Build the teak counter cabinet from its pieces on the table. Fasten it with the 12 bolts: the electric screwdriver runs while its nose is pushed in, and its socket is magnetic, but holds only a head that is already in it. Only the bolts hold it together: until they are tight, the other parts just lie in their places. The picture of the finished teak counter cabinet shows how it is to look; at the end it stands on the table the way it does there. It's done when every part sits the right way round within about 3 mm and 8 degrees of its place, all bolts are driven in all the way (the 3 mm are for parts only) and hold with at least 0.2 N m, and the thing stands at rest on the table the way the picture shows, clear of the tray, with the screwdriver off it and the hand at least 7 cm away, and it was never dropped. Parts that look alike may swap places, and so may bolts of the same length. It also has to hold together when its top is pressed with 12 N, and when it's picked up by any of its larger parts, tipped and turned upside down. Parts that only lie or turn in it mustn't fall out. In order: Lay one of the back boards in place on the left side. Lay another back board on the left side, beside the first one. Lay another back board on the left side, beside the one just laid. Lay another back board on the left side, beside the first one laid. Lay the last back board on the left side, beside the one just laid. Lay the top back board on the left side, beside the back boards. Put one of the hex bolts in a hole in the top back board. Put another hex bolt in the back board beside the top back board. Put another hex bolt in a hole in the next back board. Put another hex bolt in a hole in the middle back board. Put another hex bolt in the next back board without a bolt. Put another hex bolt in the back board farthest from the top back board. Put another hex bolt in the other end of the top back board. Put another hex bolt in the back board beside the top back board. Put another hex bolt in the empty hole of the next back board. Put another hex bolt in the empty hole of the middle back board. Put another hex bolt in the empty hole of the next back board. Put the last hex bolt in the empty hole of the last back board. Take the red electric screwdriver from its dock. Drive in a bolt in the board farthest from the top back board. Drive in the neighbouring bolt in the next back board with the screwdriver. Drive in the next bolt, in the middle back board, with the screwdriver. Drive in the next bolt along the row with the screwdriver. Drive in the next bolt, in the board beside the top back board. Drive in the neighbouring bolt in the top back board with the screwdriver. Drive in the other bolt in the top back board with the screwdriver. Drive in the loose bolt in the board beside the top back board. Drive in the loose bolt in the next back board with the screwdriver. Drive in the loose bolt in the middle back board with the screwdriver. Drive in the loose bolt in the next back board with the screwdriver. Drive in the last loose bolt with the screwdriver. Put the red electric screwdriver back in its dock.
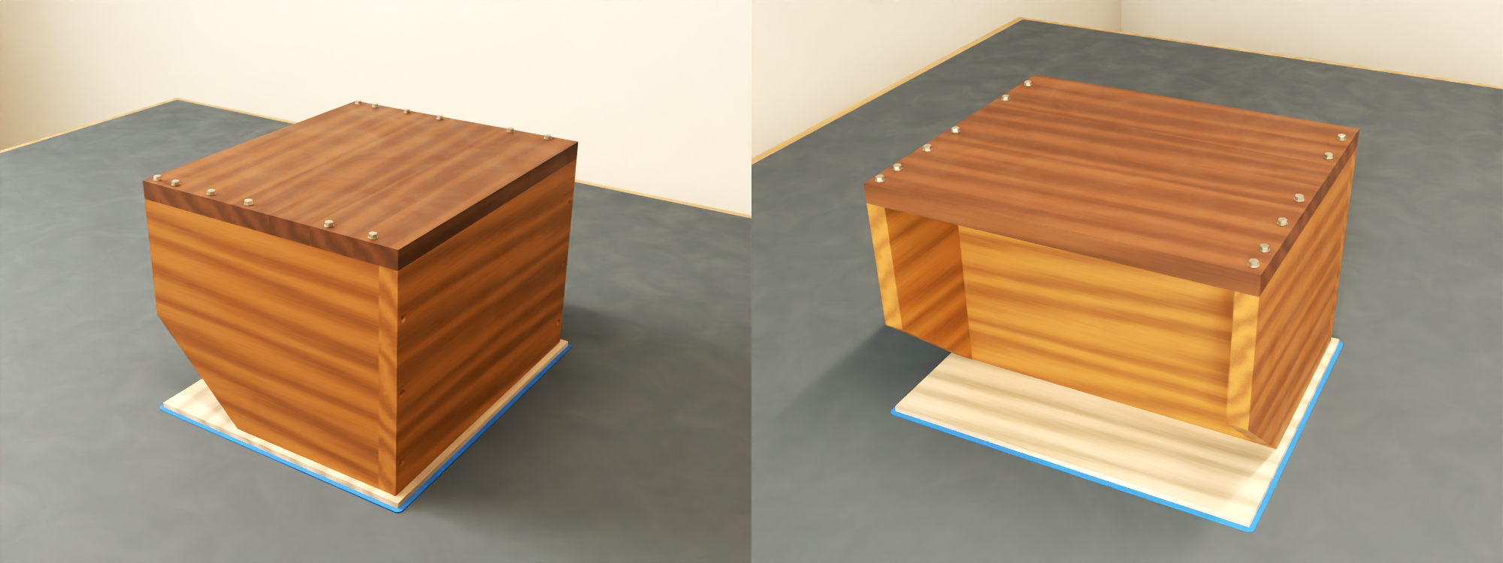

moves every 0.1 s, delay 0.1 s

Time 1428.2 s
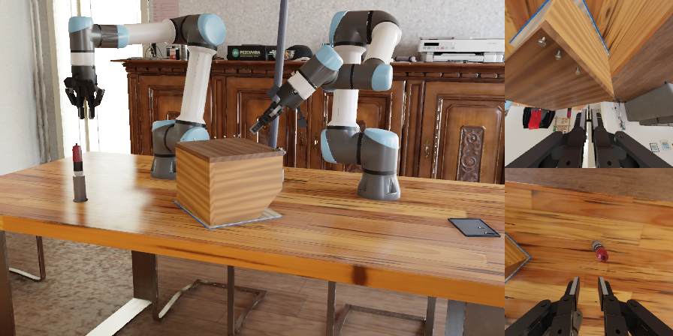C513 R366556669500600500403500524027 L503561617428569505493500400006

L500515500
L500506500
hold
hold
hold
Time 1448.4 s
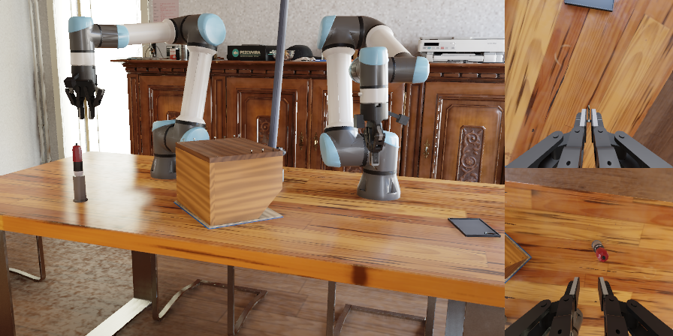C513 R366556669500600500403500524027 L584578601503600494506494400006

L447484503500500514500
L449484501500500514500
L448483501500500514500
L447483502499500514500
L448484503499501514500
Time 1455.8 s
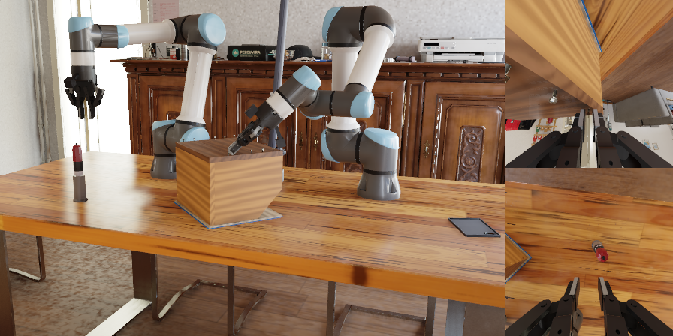C513 R366556669500600500403500524027 L488573609428569496506500400010

hold
hold
hold
hold
hold
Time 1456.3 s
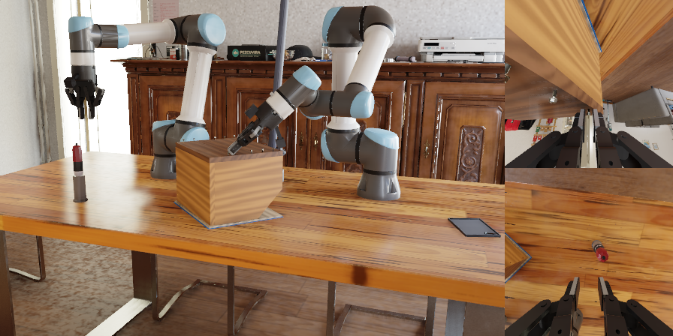C513 R366556669500600500403500524027 L488573609428569496506500400010

hold
hold
hold
hold
hold
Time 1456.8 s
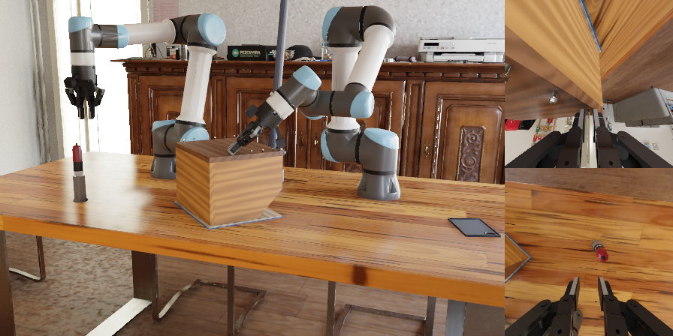C513 R366556669500600500403500524027 L488573609428569496506500400010

hold
hold
hold
hold
hold
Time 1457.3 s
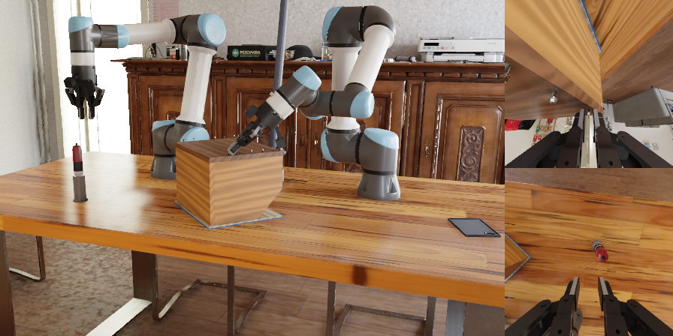C513 R366556669500600500403500524027 L488573609428569496506500400010

L500496500
L500487501
L500476501
L502467500499499500500
L511466499499499497500
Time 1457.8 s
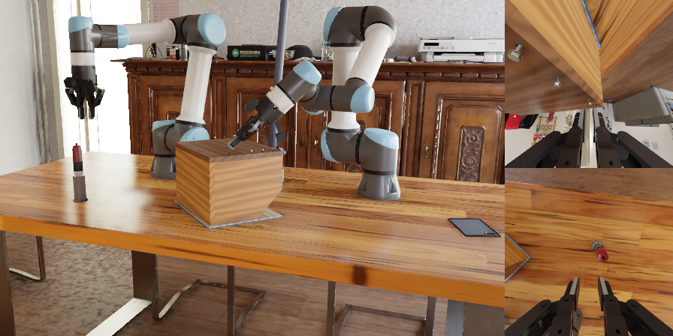C513 R366556669500600500403500524027 L488567609427569496506500400010

L527471497498500493500
L540481495498501490500
L547494494498501487500
L550504493498501486500
L552509493498502486500
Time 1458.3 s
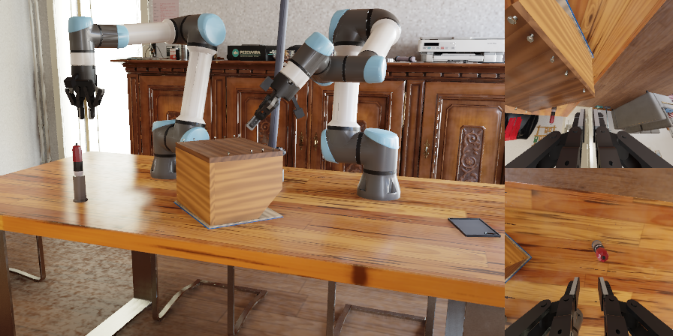C513 R366556669500600500403500524027 L504555607437577493506496400010

L554513493498502486500
L555516493498501485500
L553517493498501485500
L551517493499502486500
L552517492499502486500
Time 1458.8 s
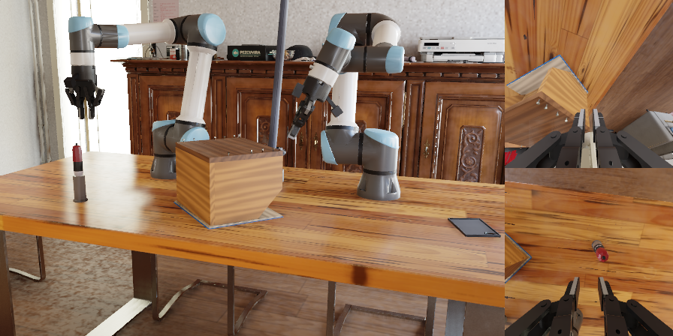C513 R366556669500600500403500524027 L532561603457590491502490400010

L550517491499502486500
L551518490499501485500
L552516491499501485500
L552514492498502486500
L551514492498502486500
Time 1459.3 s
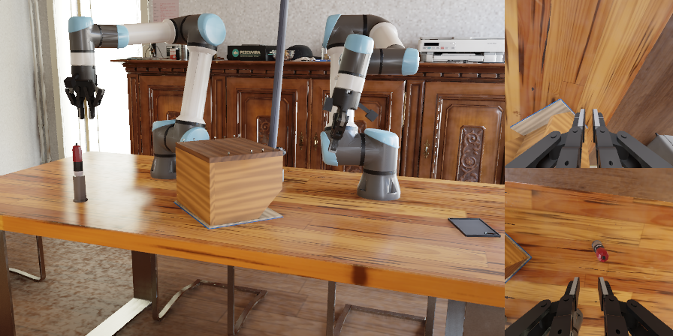C513 R366556669500600500403500524027 L563571598482598490495488401010

L553515492499502486500
L553515492499502486500
L553515492499501486500
L553514492499501485500
L554515493499502485500
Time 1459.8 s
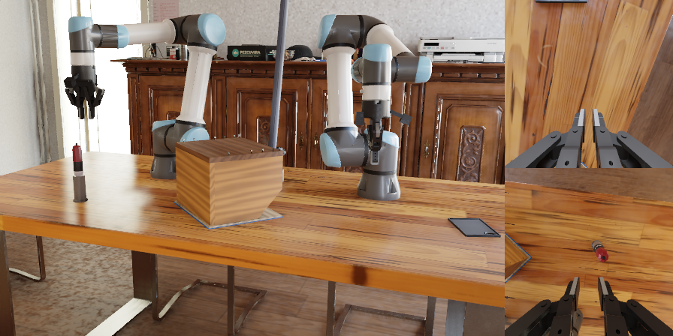C513 R366556669500600500403500524027 L591578594505599488489488401010

L553515494499502486500
L553515495499501486500
L552514495499501486500
L553515495500502486500
L554517495500502486500
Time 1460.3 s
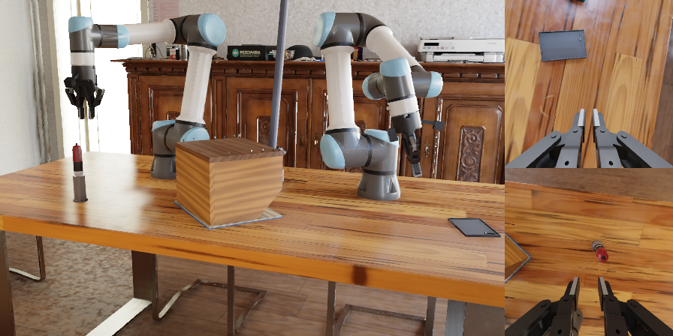C513 R366556669500600500403500524027 L617585591526596486484490402010

L554518495499502486500
L554518495499501486500
L553518494500501486500
L549520495500501486500
L546527496500501487500
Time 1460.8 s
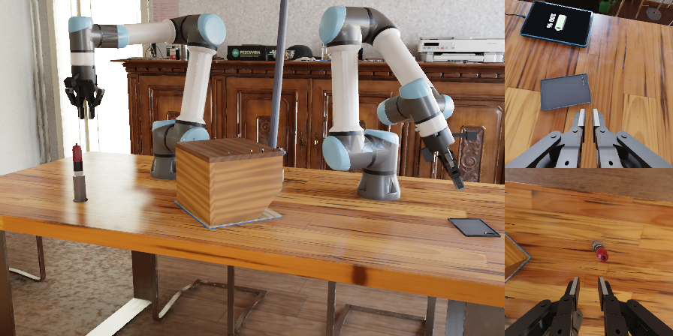C513 R366556669500600500403500524027 L645594588546587485479495402010

L540533496500501489500
L530539497500501492500
L516541499500500495500
L505537500
L501528500500500499500
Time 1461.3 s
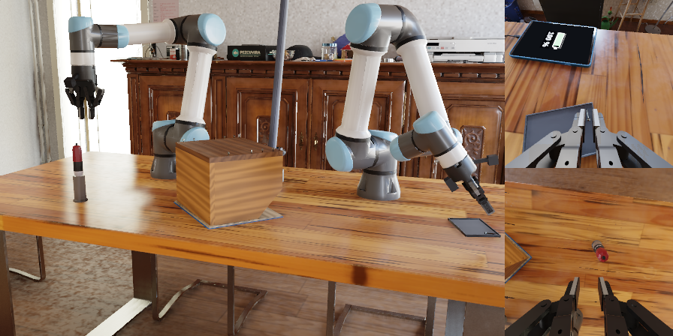C513 R366556669500600500403500524027 L663611587559580486477500403010

L500518500
L500508500
L500502500
hold
hold
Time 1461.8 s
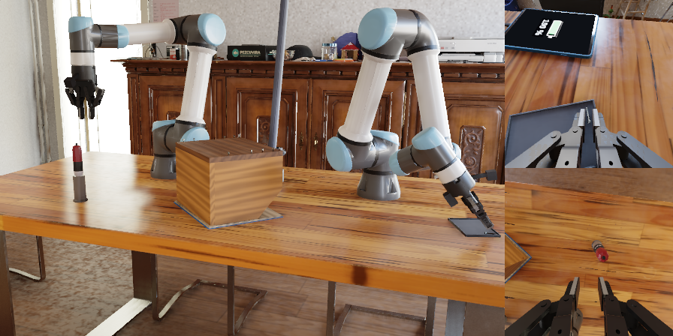C513 R366556669500600500403500524027 L664620586560579486477500403010

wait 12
L500502500500501500500
L499505500
L499507500500501500500
L500506500
L500505501
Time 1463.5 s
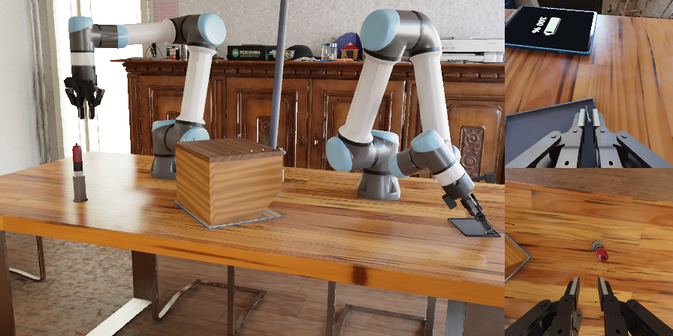C513 R366556669500600500403500524027 L663622586559579485476500403010

L500503503
L500501505
L500501506
L500500505
L501500505
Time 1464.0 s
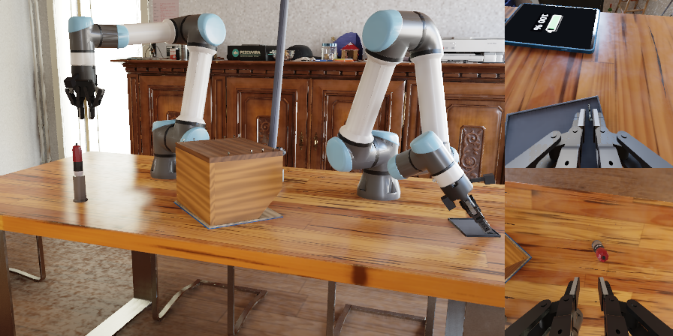C513 R366556669500600500403500524027 L663623589559579485476500403010

hold
L500499499
L500499497
hold
hold
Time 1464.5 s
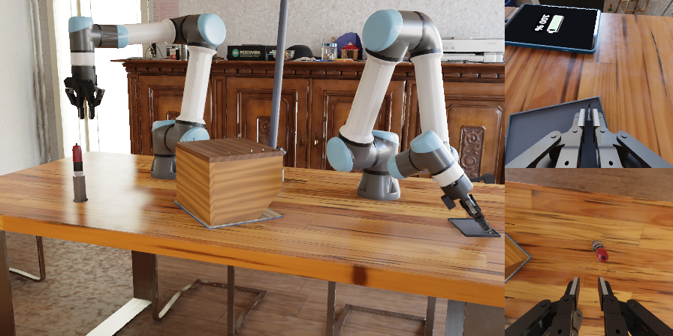C513 R366556669500600500403500524027 L664623589559579485476500403010

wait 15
L500500500500501500500
L501500500500503500500
L502500500500504499500
L502501500500503500500
L501502500
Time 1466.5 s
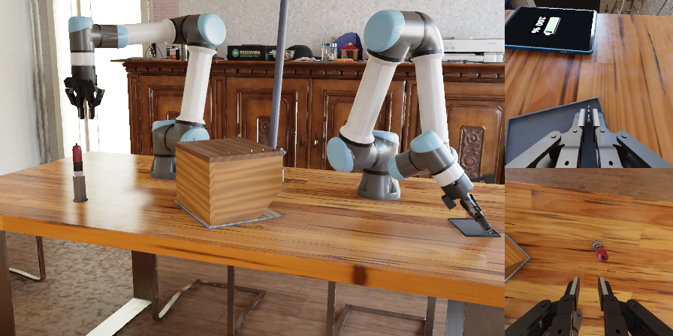C513 R366556669500600500403500524027 L664623589559579482472500404010

L500502500
L500502500
hold
L500501500
hold
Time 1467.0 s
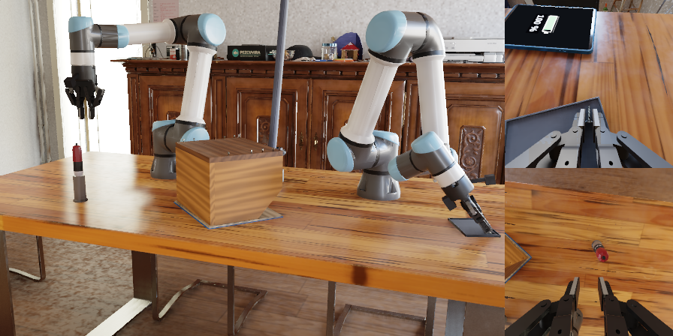C513 R366556669500600500403500524027 L664624589559579482471500404010

hold
hold
hold
hold
hold
hold
hold
hold
L500500499500500500495
L500500499500500500495
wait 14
L500497500
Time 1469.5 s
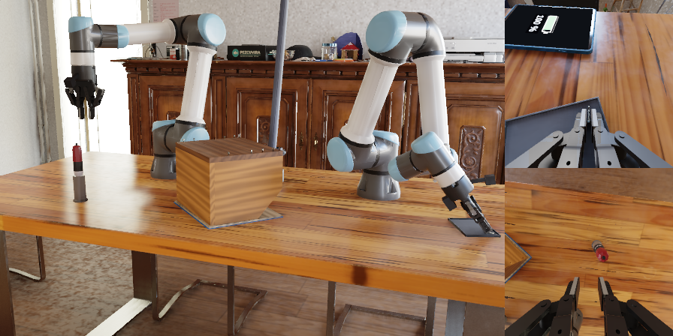C513 R366556669500600500403500524027 L664624589559579482471500404006

L500488500
L499477500
L496465500
L489458500500501501500
L476460500500501504500
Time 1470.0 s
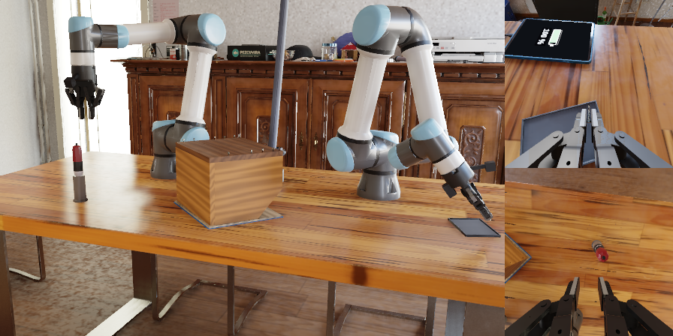C513 R366556669500600500403500524027 L663612589559579482471499404006

L464465501501501508500
L457470502502500510500
L454475503502500511500
L451479502503501512500
L449481501503501513500
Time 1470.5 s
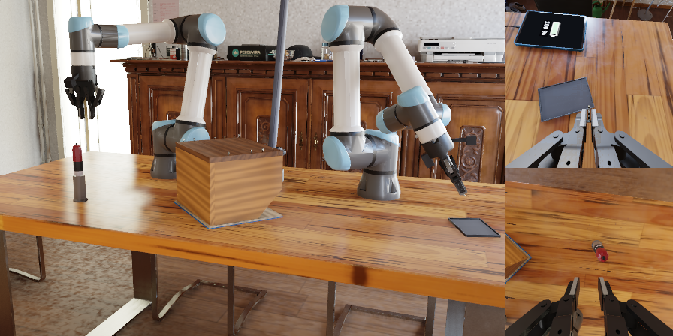C513 R366556669500600500403500524027 L642595590546587482470497405006

L448484502503500513500
L447485502503500513500
L449486503504500513500
L448485504504501513500
L448485504503501513500
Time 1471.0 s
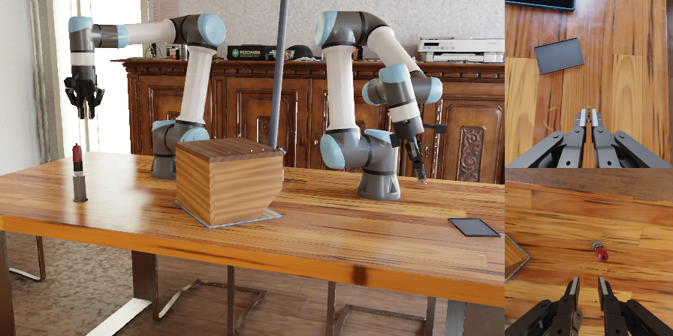C513 R366556669500600500403500524027 L614586591526596487470496405006

L448485504503500513500
L448485504504500513500
L448484503504500513500
L447483502504500513500
L447484502504500513500
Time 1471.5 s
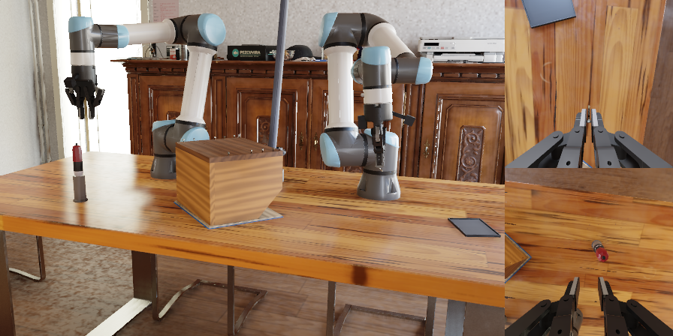C513 R366556669500600500403500524027 L586577594505600493471494405006

L449487504504500513500
L448487504504500513500
L449484504504501513500
L450483504504501513500
L450485504504500513500
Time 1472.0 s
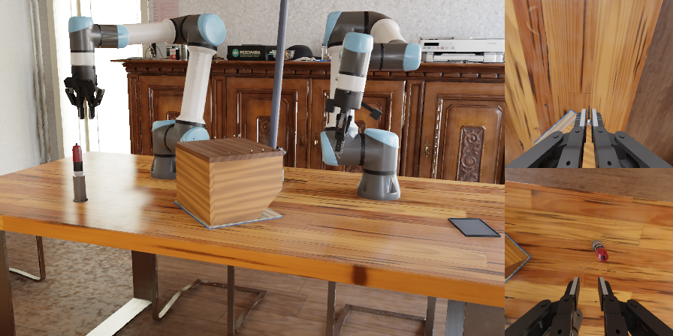C513 R366556669500600500403500524027 L558569597484599499471495404006

L449487503504500513500
L448488501504500513500
L447487501504500513500
L448486502504500512500
L447486504504500513500
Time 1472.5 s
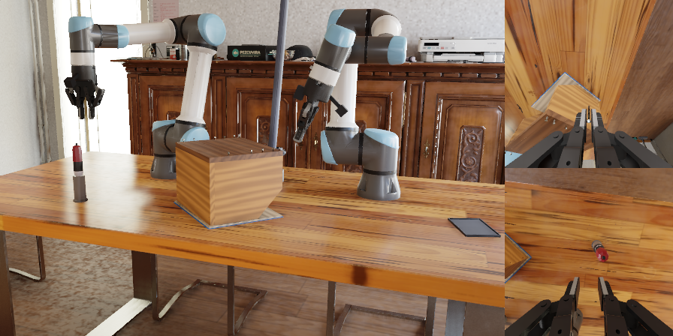C513 R366556669500600500403500524027 L530561599463593506472495404006

L448487504504500513500
L448486504505501513500
L448486503505501513500
L446489503505500514500
L446493503505500514500
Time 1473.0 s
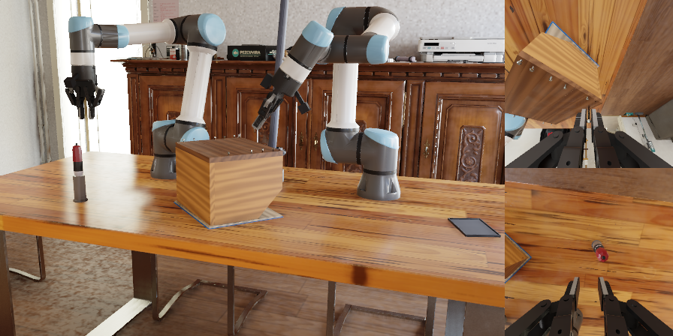C513 R366556669500600500403500524027 L502553602444582514472498404006

L449502502504501513500
L455516501504501511500
L466528500504501509500
L481533499
L493531498
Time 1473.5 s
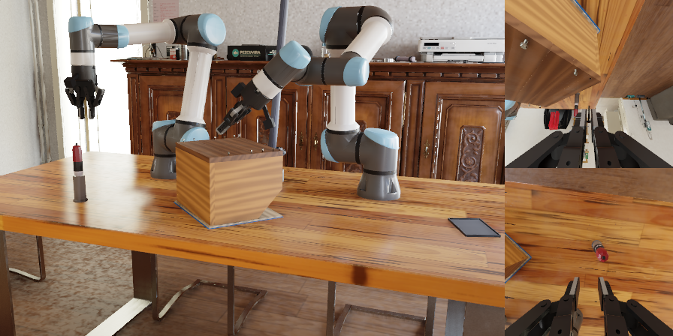C513 R366556669500600500403500524027 L480559604432570521471500404006

L498526499
L499519499
hold
L500502499
L500500500
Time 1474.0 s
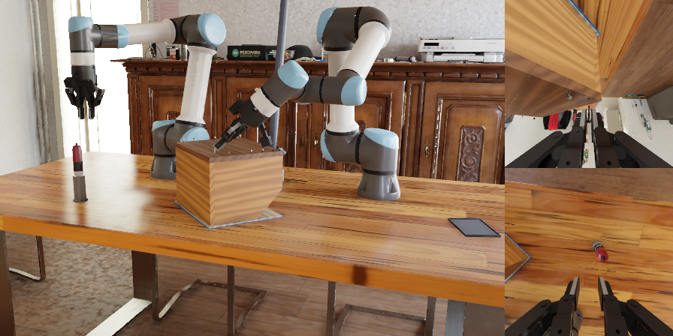C513 R366556669500600500403500524027 L478569604431569521471500404006

hold
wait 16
L501502500
L502504499
L503505499
L503504500
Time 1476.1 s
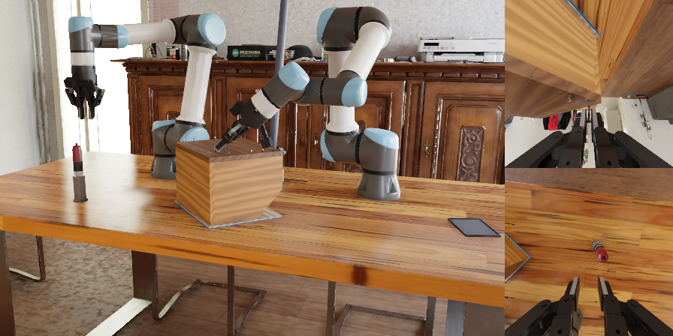C513 R366556669500600500403500524027 L479570603431569521471500404006

L501503500
L500502500
hold
L500501500
L500502500
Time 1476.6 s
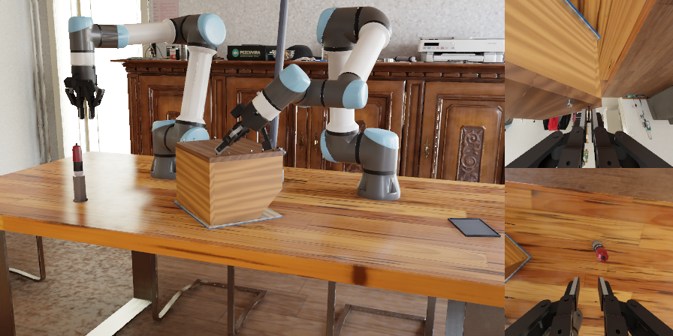C513 R366556669500600500403500524027 L479571603431569521471500404006

L500503500
hold
L500502500
L500502500
hold
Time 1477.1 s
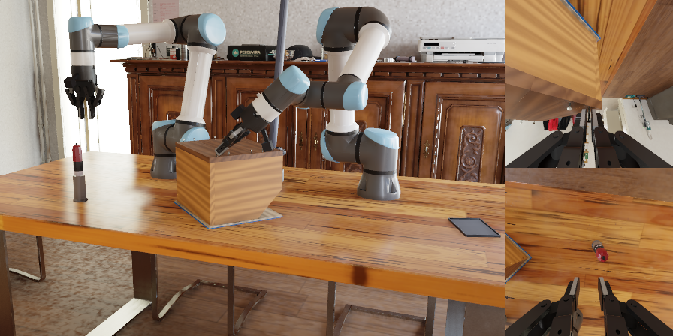C513 R366556669500600500403500524027 L480572603431569521471500404006

hold
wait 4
L500500500501500500504
hold
hold
hold
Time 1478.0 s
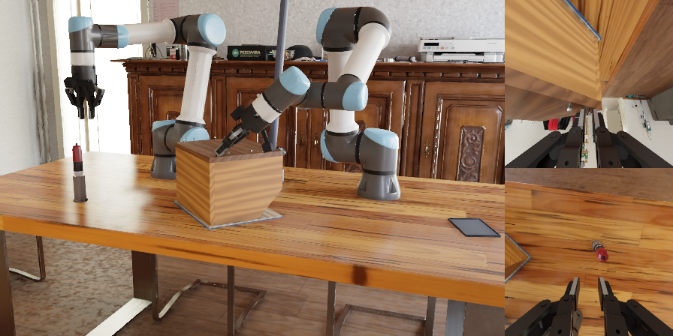C513 R366556669500600500403500524027 L480573603431569522471501404010

hold
hold
hold
hold
hold
